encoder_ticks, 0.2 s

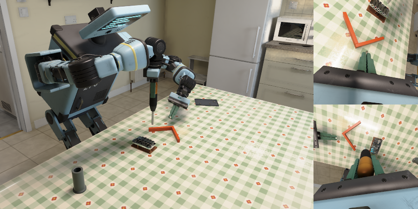R joints 133 14 -82 89 -78 101 47, 493 -19 1008, 0 0 -100, 50 -87 0, 34. L joints 92 57 -72 106 -73 59 -35, 480 167 813, -3 -68 -73, -95 -21 23, 2. Torso joints 350. Base. Camera 1109 -866 1429, -52 74 -41, 81 59 3
3559,2209,1115,3062,1156,3198,2583,34,3092,2695,1226,3259,1222,2720,1645,2,350,0,0,2048

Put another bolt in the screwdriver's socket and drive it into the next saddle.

3558,2210,1115,3063,1156,3197,2583,0,3064,2646,1229,3260,1219,2637,1587,0,351,0,0,2048
